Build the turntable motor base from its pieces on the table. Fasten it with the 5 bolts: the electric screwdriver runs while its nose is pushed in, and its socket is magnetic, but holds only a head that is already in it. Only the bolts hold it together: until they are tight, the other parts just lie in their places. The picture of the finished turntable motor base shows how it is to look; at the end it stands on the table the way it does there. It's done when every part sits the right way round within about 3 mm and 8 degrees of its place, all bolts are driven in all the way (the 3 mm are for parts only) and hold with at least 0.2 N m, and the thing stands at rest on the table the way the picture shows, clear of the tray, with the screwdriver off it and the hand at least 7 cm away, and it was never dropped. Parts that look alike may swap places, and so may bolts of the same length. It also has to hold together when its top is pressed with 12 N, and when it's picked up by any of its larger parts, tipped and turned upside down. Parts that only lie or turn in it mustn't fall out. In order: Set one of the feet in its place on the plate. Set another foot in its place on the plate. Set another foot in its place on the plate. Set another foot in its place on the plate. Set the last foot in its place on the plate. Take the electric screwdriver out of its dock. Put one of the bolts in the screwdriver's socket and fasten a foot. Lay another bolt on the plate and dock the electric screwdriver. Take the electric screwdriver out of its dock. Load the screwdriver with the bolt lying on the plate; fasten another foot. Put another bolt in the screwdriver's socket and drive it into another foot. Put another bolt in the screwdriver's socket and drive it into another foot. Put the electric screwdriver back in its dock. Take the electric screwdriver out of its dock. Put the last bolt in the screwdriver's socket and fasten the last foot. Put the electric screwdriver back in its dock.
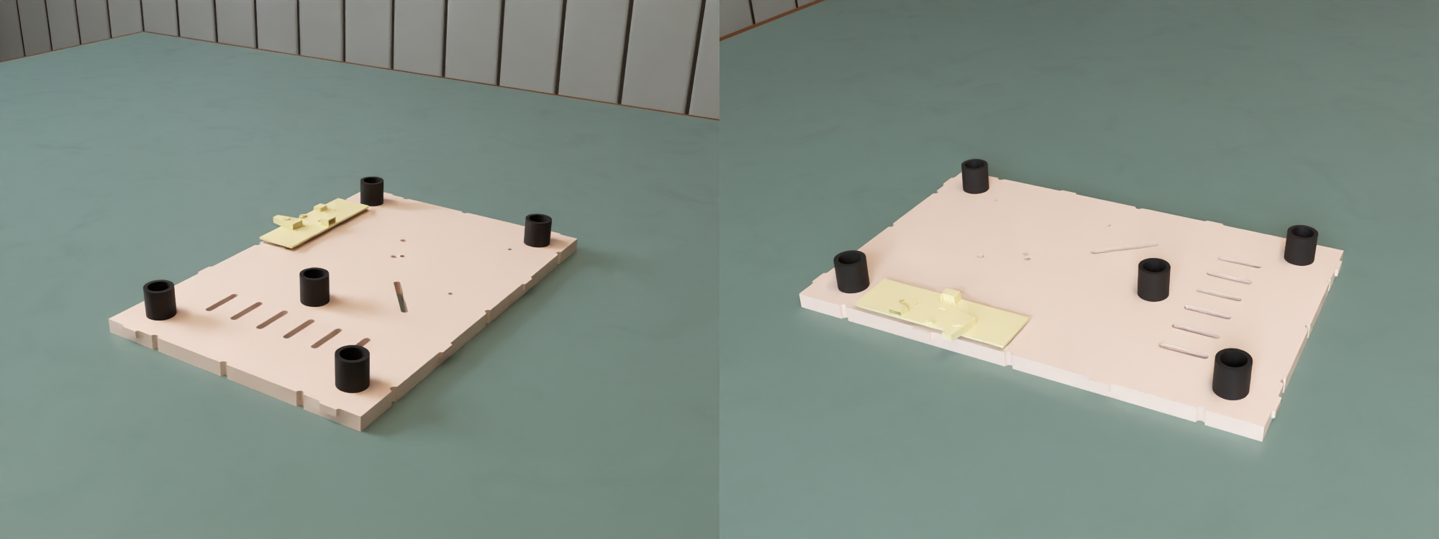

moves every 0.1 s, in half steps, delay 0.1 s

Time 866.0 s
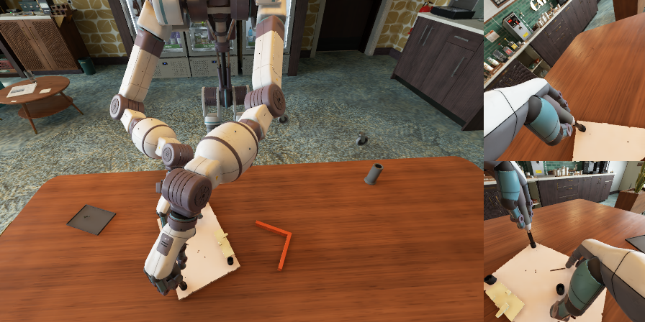C543 R448673352542586470427513433061t522502653i522613655m509554592e367625473 L455651305508600501546496589015t523461652i534419655m507433650e520595425

L502506500
R500512502 L500500500
Ri499501500 L500492500e513492494
L500478500t503466486i497523493m500509496e523484489
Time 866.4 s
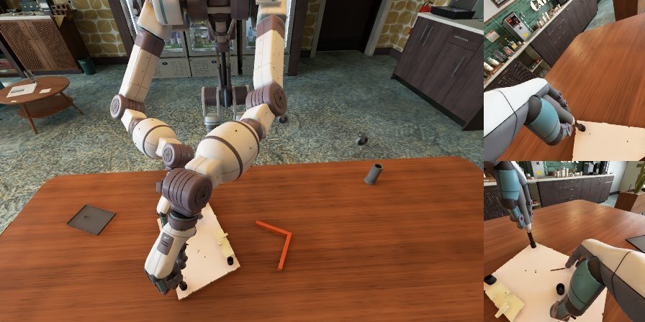C543 R448673352542586469426512433060t521502653i522613655m509554592e368625473 L455650305508600501546495589015t523461652i534418655m507433650e522594425

L502460500e530476484
R500510502 L505440505502504500500
R500508502i499502499 L506432515502510500500
R498496500 L509428531502522502500
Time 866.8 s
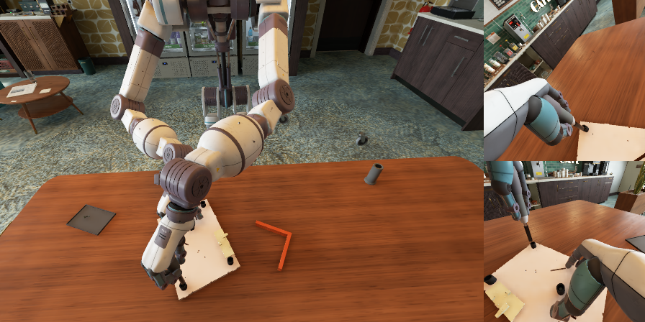C543 R448673352541586469426512433061t521502653i522613655m509554592e368625473 L456641306508600501548495588014t523461652i535419655m508434651e526591423

R498476500 L515436546502530502500
R496446501502502500500i499500500e488486486 L520442556502536502500e564504507
R490422503504504501500t500502500i500496500 L519440558502536500500
R468428505509512505500t500506500i501493501 L518440556504536499500
